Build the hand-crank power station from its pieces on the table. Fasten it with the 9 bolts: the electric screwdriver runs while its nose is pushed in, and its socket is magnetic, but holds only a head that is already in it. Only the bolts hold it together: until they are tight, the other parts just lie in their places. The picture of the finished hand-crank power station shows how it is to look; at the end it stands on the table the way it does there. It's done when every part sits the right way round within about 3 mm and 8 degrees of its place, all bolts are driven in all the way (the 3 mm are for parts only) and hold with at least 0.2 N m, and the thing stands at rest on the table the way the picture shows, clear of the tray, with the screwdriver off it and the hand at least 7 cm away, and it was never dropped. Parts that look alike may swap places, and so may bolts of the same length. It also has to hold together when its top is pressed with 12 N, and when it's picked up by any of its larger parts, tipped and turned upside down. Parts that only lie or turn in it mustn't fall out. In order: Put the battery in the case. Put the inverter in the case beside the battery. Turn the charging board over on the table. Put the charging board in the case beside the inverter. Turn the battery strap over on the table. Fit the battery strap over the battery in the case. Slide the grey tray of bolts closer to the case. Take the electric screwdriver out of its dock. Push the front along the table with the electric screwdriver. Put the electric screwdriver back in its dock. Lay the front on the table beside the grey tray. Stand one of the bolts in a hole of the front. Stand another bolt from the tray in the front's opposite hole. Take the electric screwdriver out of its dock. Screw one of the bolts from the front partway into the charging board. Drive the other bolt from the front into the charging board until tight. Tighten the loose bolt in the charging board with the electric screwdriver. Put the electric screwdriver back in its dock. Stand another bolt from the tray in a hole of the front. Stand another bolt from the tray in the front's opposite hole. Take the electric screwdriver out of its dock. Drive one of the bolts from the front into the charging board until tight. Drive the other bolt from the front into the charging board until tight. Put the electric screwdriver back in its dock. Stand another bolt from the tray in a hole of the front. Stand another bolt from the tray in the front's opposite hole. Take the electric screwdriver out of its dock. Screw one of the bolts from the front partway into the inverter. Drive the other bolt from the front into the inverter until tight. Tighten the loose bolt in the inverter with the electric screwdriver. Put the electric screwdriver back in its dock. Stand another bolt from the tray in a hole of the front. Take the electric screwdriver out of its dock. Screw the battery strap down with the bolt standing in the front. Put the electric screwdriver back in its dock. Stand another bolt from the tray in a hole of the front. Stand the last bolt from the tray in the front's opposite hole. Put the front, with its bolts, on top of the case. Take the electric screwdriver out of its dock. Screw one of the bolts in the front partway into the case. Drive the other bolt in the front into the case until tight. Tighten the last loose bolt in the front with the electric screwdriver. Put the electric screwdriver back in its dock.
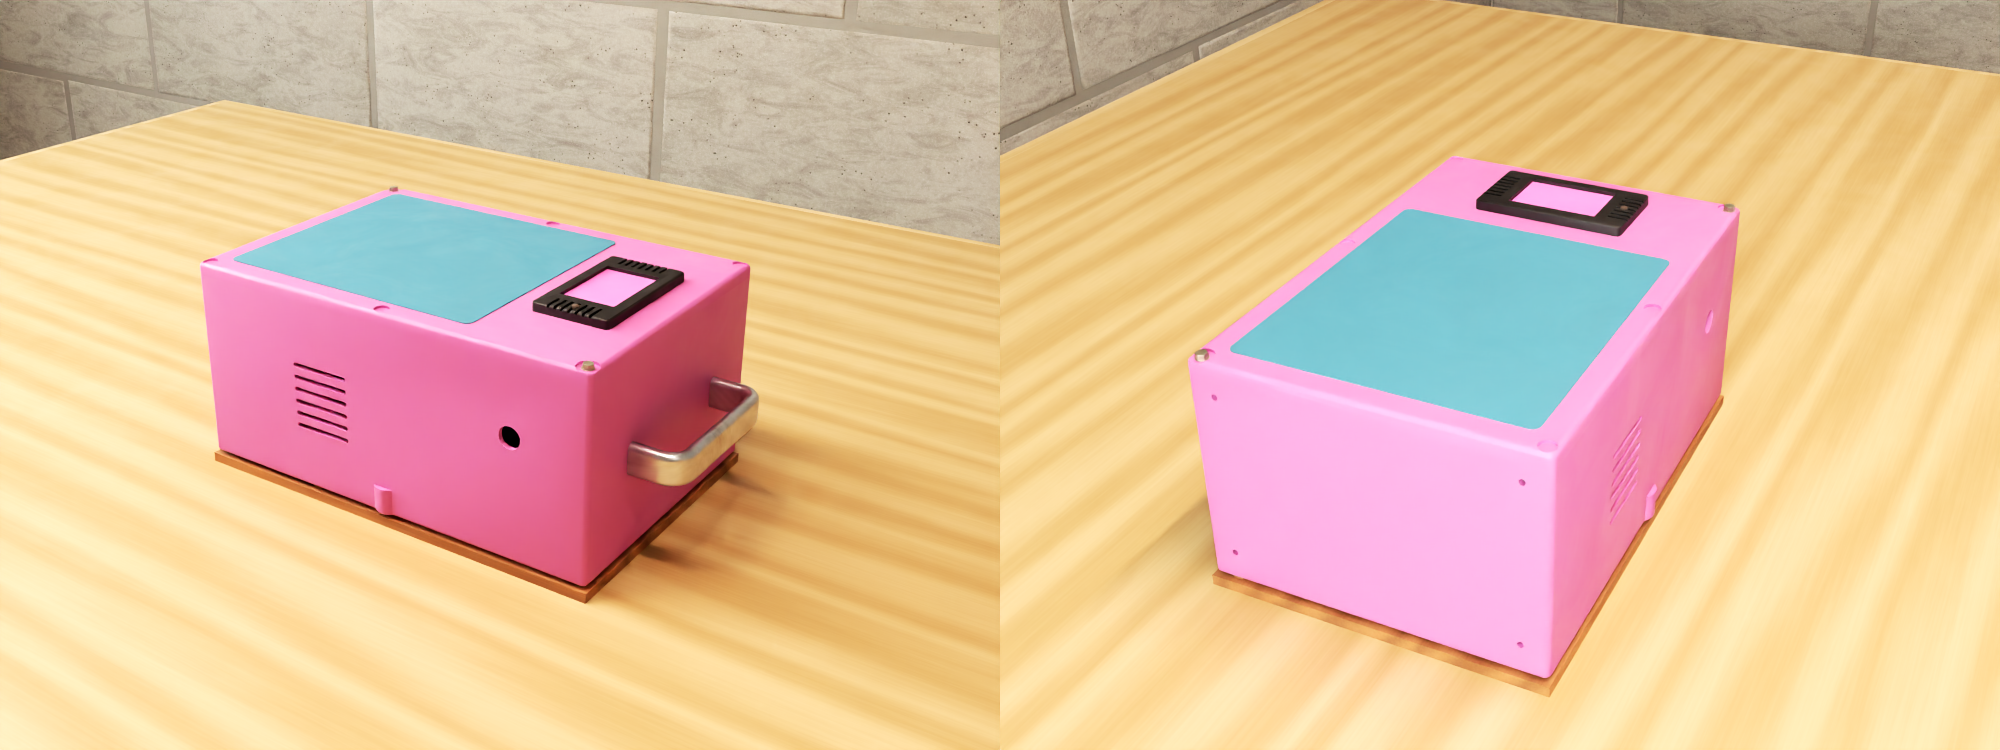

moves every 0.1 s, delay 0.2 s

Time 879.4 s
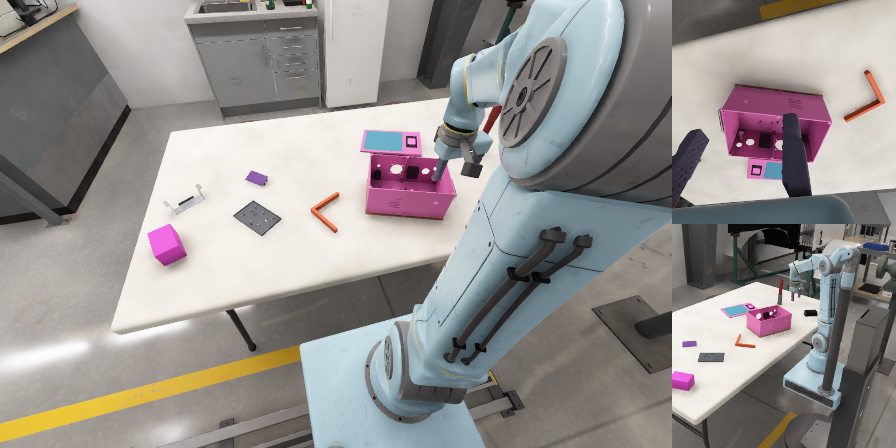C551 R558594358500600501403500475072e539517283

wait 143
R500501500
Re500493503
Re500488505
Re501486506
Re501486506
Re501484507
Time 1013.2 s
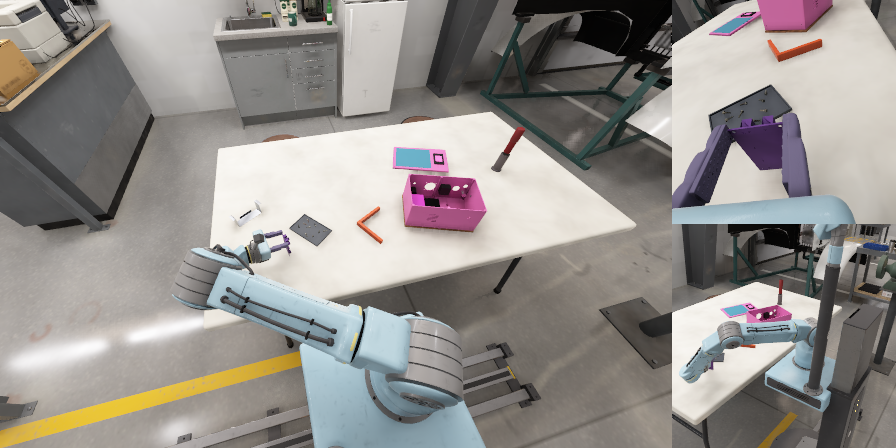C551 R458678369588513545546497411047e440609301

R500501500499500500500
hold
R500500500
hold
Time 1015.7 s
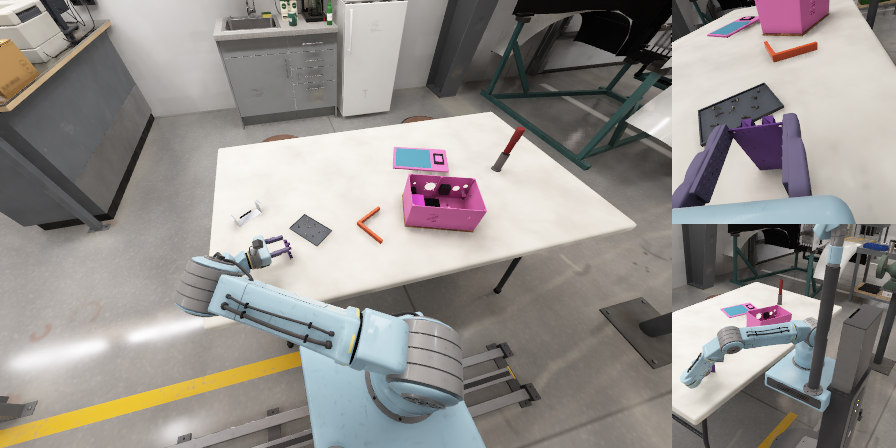C551 R458680367589511545545495411047e439612301

R485506493
R486507494498499503500
R487509494497499506500
R487510494495499509500
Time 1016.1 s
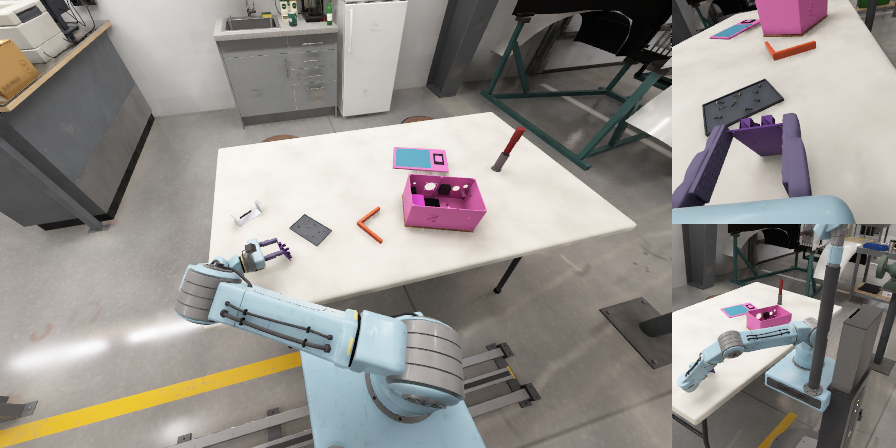C551 R452682365589510545545496411048e438615298

R488511494494499511500
R490511495494500511500
R490511496494500511500
R491512496493500511500
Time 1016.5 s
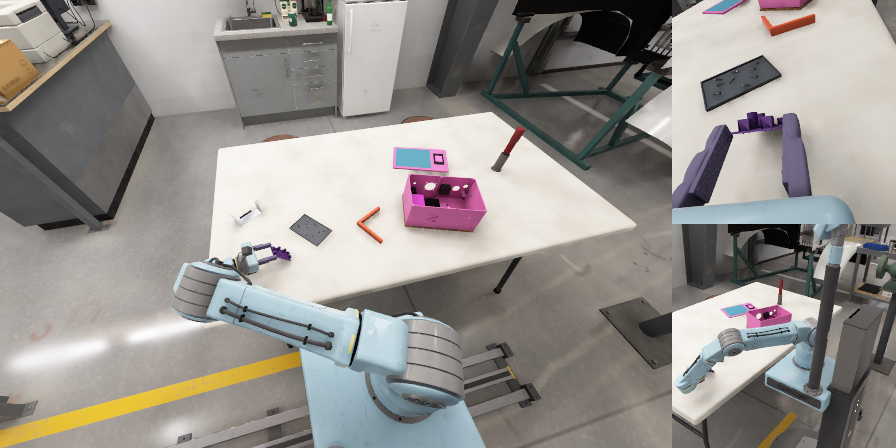C551 R447686362586525545547497412048e439611299

R492513497493500512500
R493515497494500512500
R494515496495500512500
R495516497494500512500
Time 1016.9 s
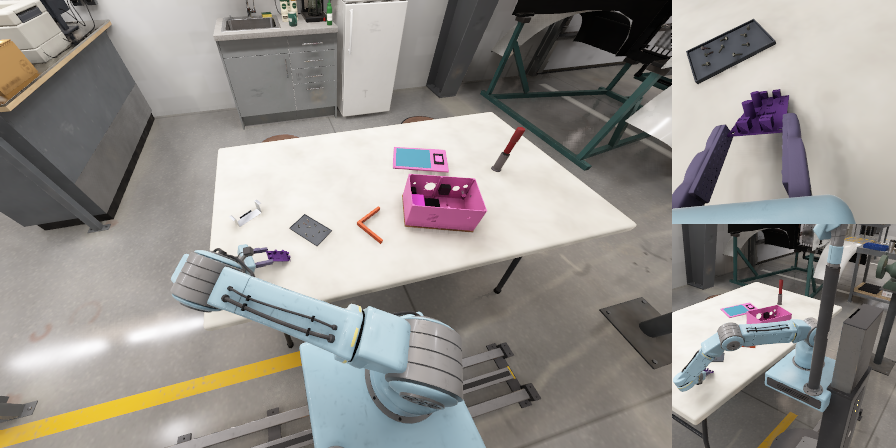C551 R443691360580542542547496412048e440607303

R496516498494501511500
R497514499496501508500
R498510499498500504500
R499507499
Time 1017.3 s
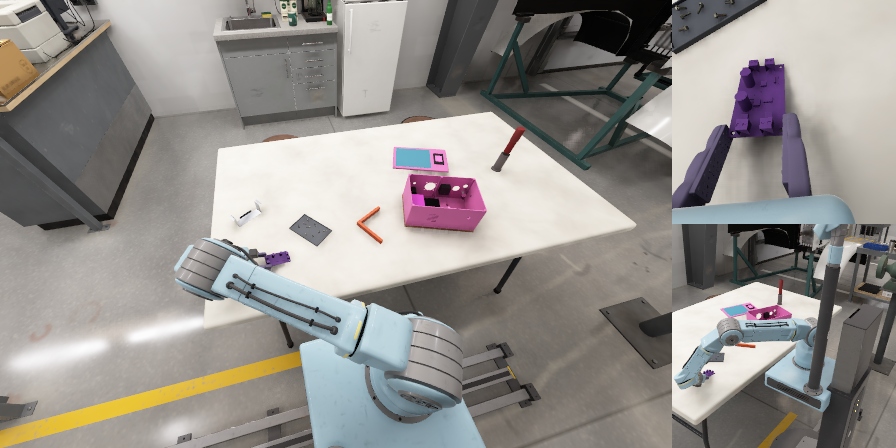C551 R441697359573556538548497412047e442605307

R499506499
hold
R500502500
hold
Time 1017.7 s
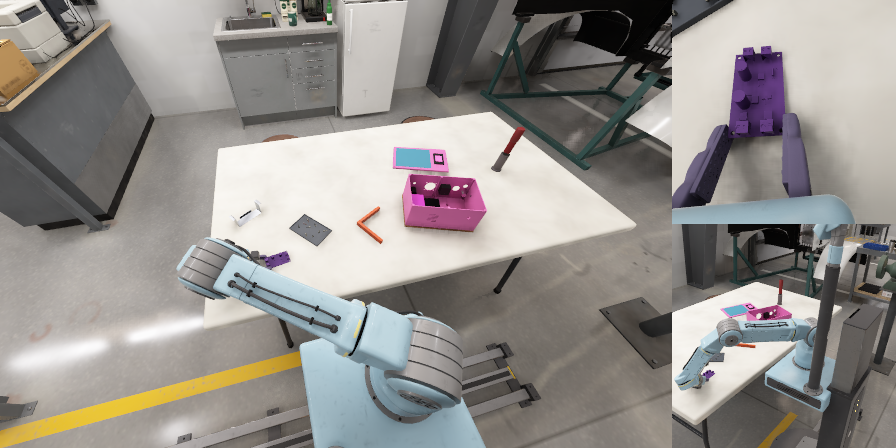C551 R441700359573557538548497412047e442606307

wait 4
R500502500
R500503500
R500500500500500500500
R500500500499500500500
hold
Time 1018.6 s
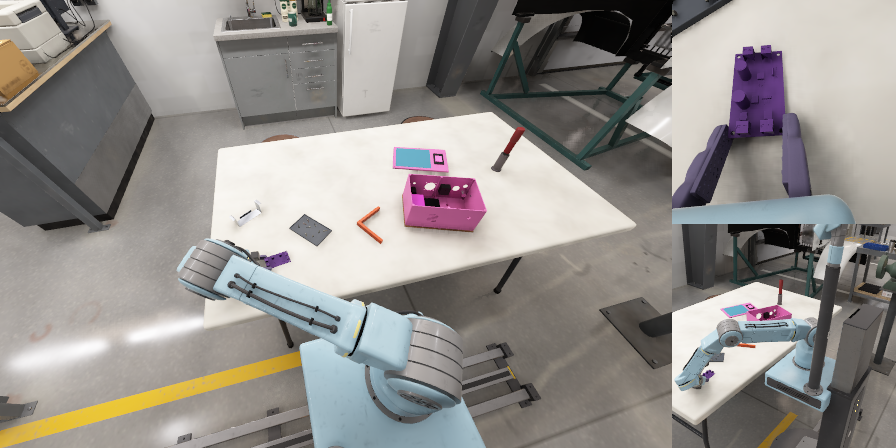C551 R441700359573557538548498412047e442606307

hold
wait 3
R500500500500500500514
R500500500500500500503
R500500500500500500511
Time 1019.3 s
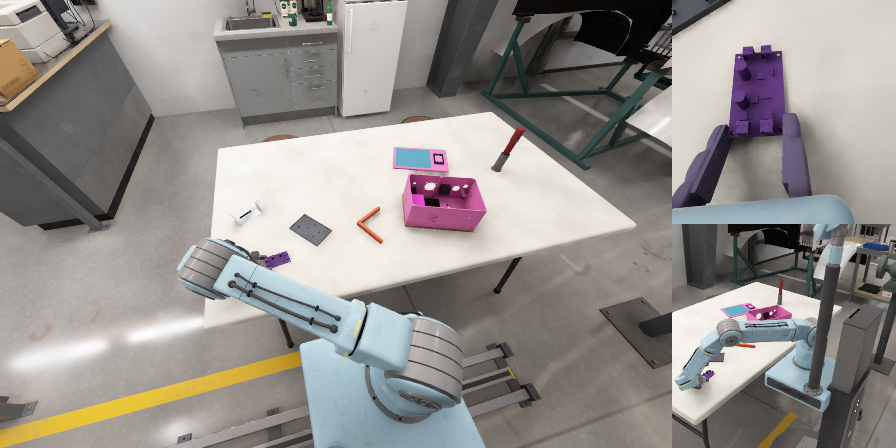C551 R441700359573557538548497412047e442606307

hold
hold
hold
hold
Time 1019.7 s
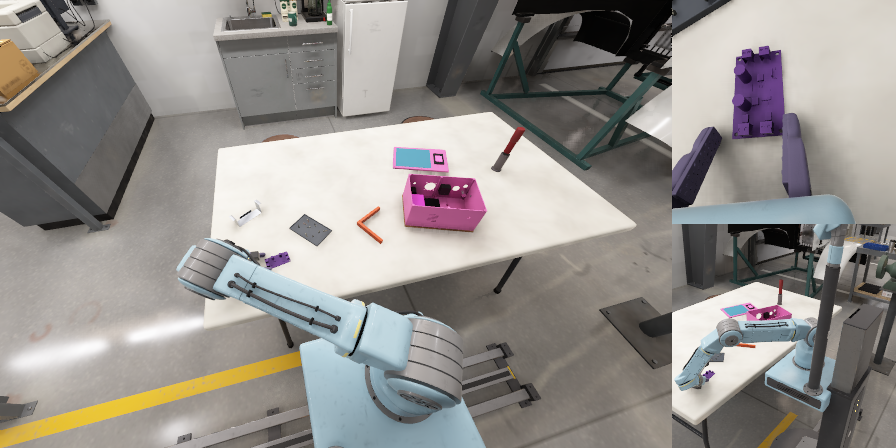C551 R441700359573557538548497412058e442606307

R500499500
R500497499
R499493498
R498490498
R497488499
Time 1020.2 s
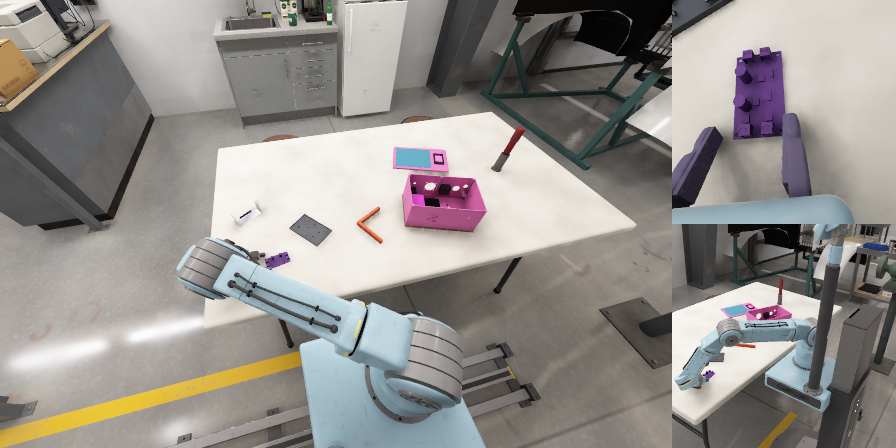C551 R441699358573557538548497412058e442605306

R496486499
R496483498
R496482497
R497489498
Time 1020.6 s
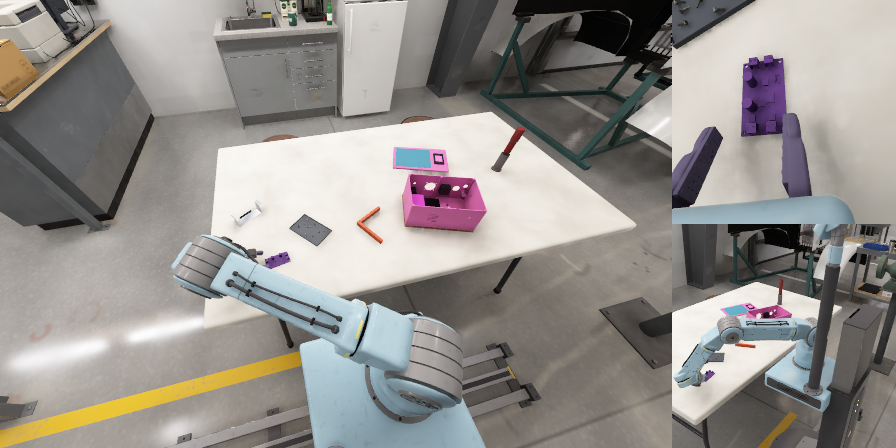C551 R439693358573557538548497412058e442600305

R499496499
hold
R500500500
hold
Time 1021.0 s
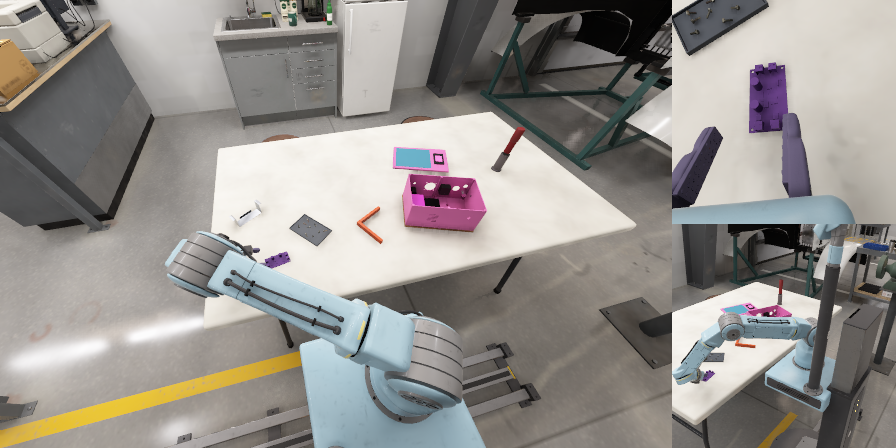C551 R438689357573557538548497412058e443598304

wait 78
B500493500
B499479500
B499463501
B500452501
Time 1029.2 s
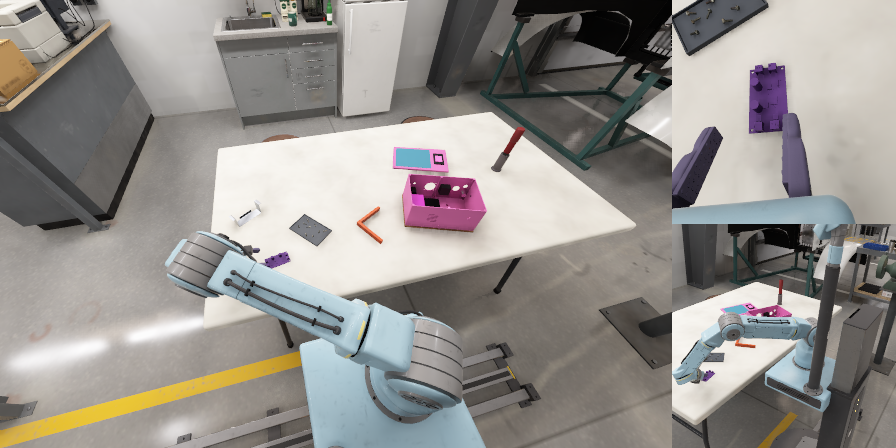C551 R439689357573557538548497412058e445598305

B500448501
B499449501
B499455501
B500467501
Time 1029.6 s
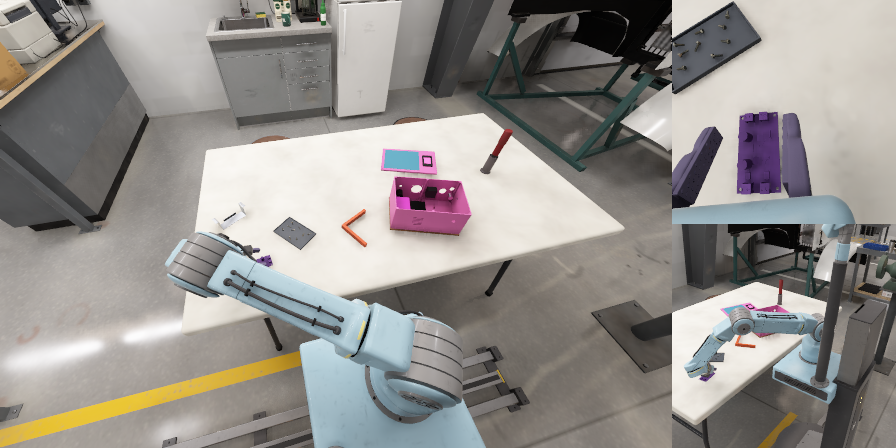C551 R438689357573557538548497412058e445598305

B500483500
hold
hold
hold
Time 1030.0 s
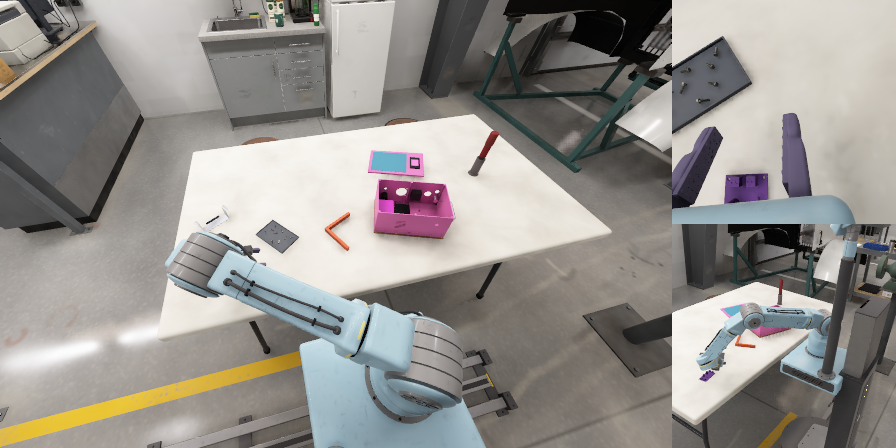C551 R438689357572557538548497412058e442598304

hold
hold
hold
hold
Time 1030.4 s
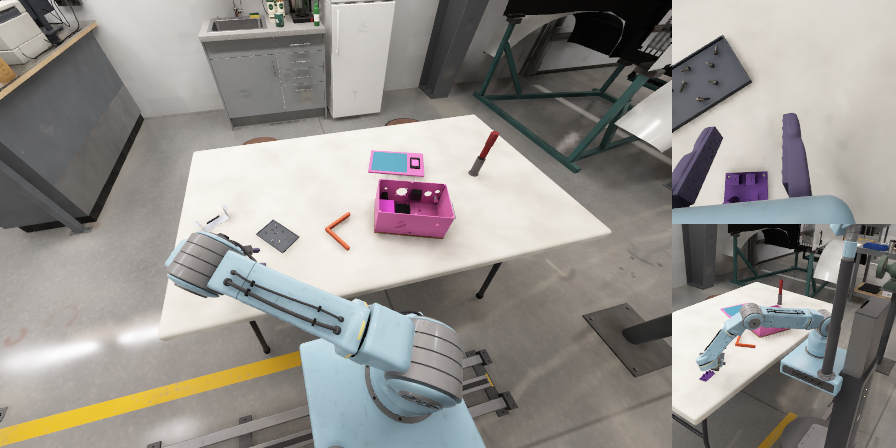C551 R438689357573557538548497412058e443598304

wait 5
R499500500501501502500
R495500501503505507500
R491500501506509512503
R487500502509514518503
R484500503510517522497
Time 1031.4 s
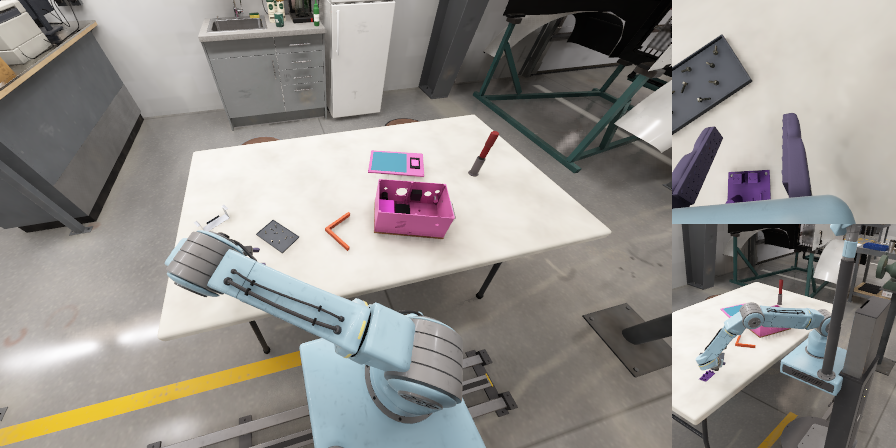C551 R437689357570561536543503410058e443596305

R482499504510520523500
R482500503509521523495
R482500502508522522500
R482499502506524522500
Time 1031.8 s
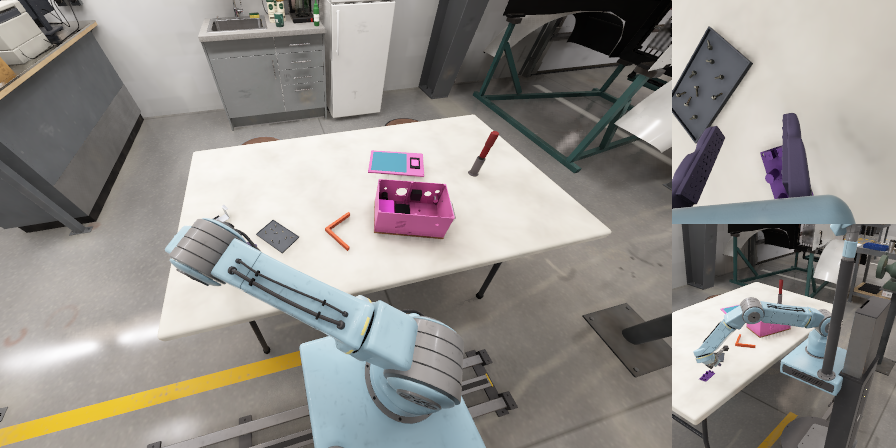C551 R430689359557577529514527405055e446591309

R481499503505525521500
R481499502504525520500
R481500501502526520500
R481499501501527519503
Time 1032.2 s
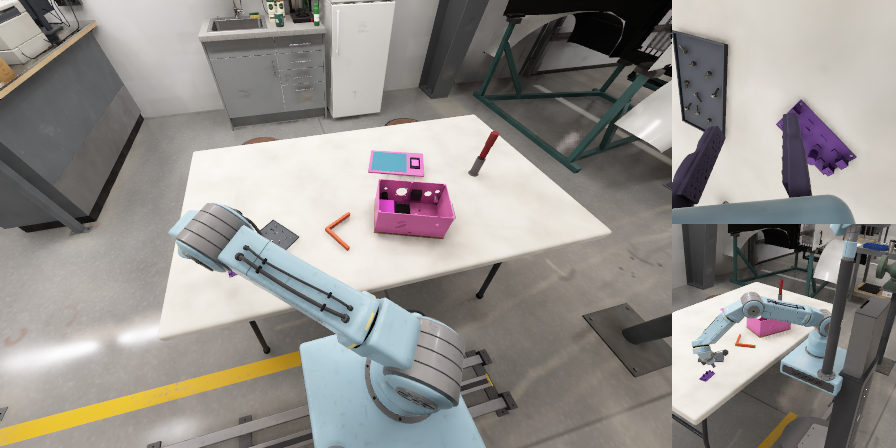C551 R422689359539590520470533411055e450587313

R481498502499527518500
R480498501498527517497
R482498502497527516500
R484500502496524514500
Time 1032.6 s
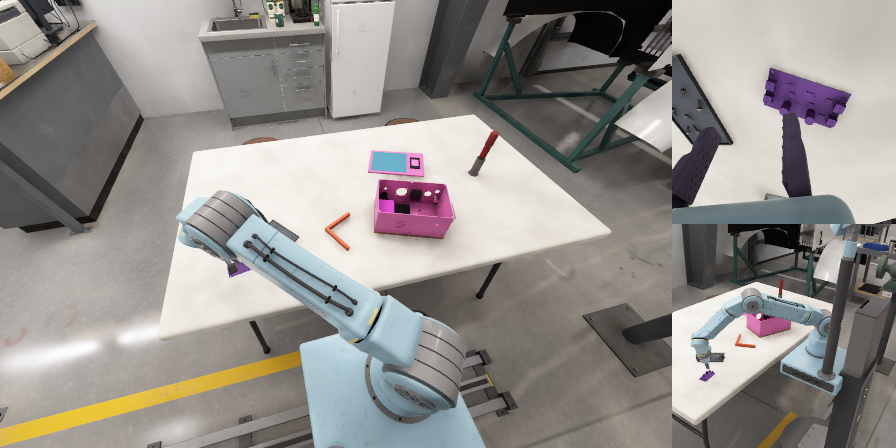C551 R414688360518598509430519432057e453585319

R488505502496517510500
R492509502497511506500
hold
R499502500500501501500
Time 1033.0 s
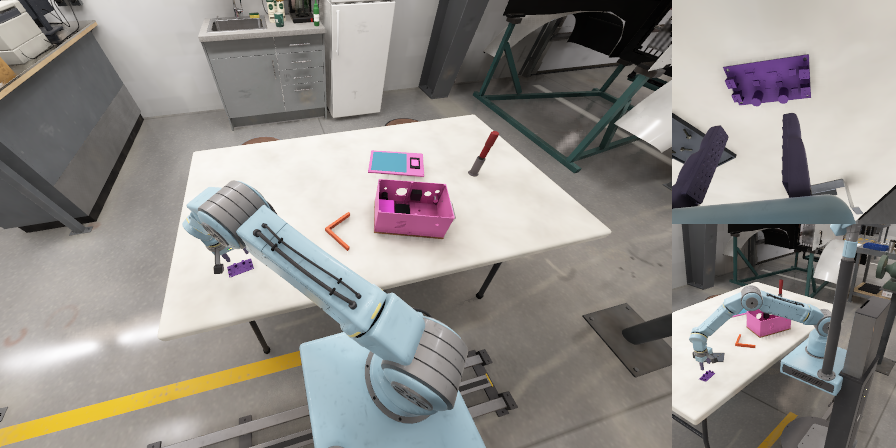C551 R407689361502600500410502457053e455586323

hold
hold
hold
hold
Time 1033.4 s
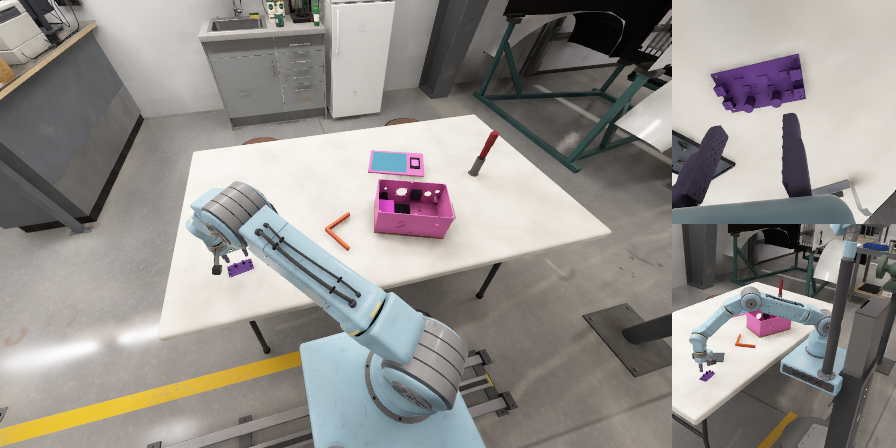C551 R407690361501600500409500459052e456586323

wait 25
R500503500
R501510499
R501514498
R501513498
R500511498
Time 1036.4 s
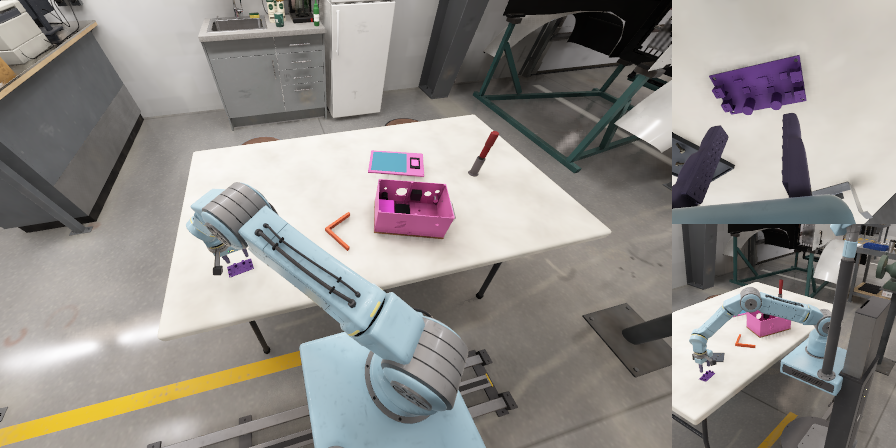C551 R407694361501600500409501459053e455588324

R499509499500500501500
R499507500
hold
hold
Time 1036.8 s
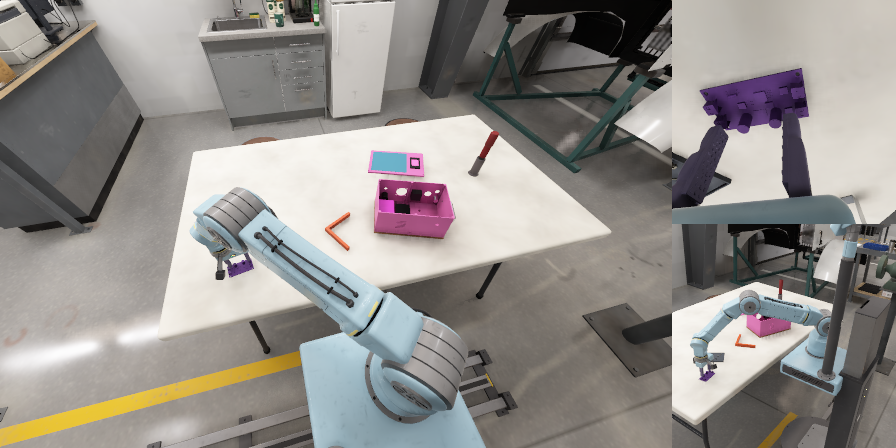C551 R407698360500600500409500459052e454591324

hold
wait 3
R500500500500500500460
R500500500500500500460
R500500500500500500460
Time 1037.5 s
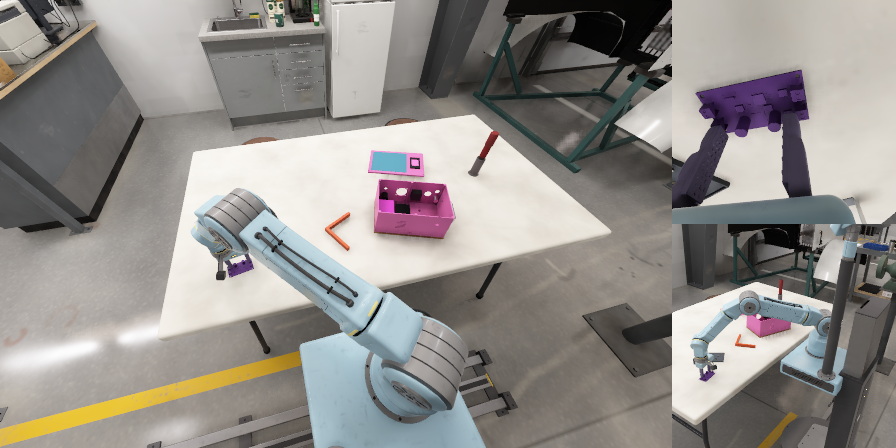C551 R407698360500600500409500459052e454591324

R500500500500500500460
hold
hold
hold
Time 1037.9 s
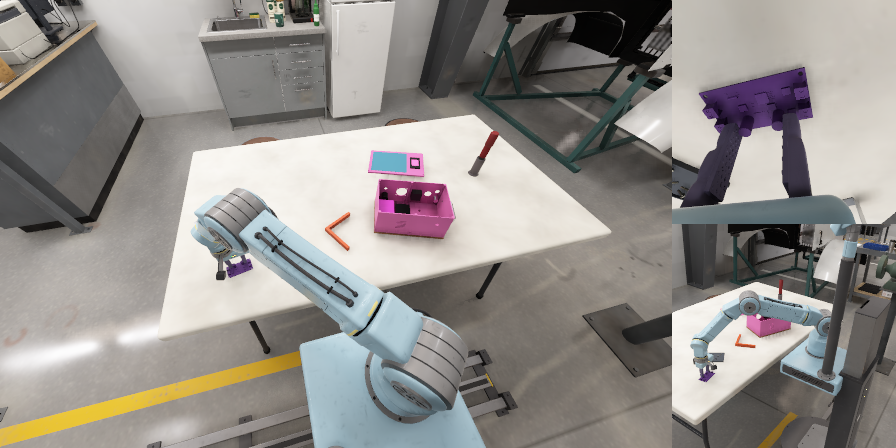C551 R407698360500600500409500459038e454591324

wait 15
R500499500
R500490499
R500479499
R500469499
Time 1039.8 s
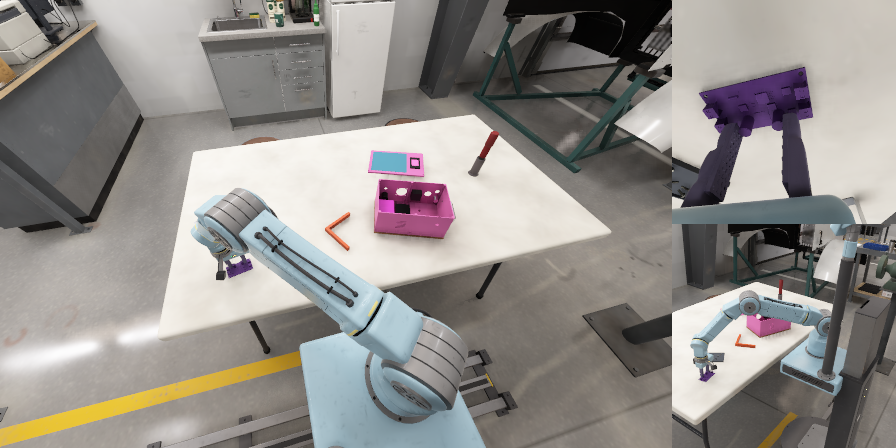C551 R407695360500600500409500459038e455590324

R500463499
R500456500
R502450502
R512450505500503499500
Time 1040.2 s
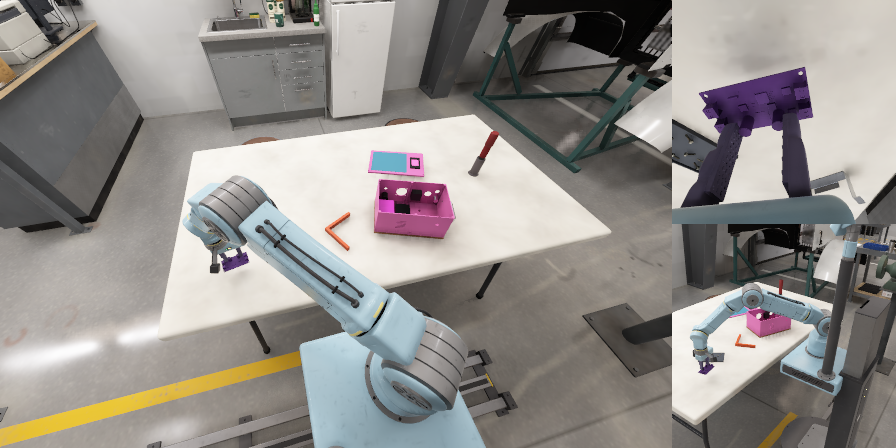C551 R407681360500600500409500459038e458578321

R523455508500508499500
R536468512500512500500
R545481516500515500500
R551492517499517500500
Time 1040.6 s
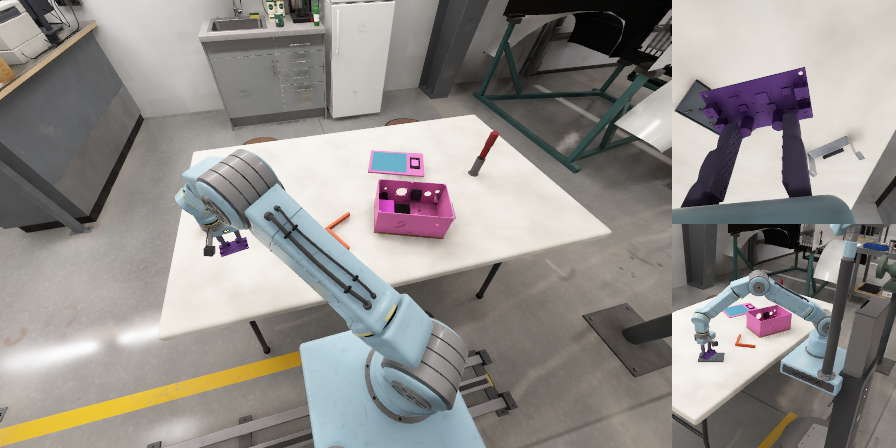C551 R416662363500600500405500469038e466563319

R552497517500518500500
R552499518500518500500
R551500518500517500500
R552500519500517500500
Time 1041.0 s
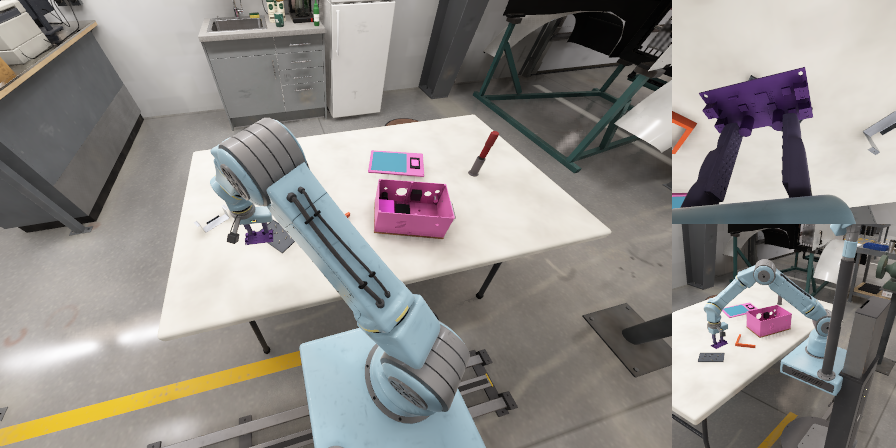C551 R438660370499600500400499495038e476555323

R552500519500518499500
R552499519500518499500
R551499519500517500500
R551498518500517500500
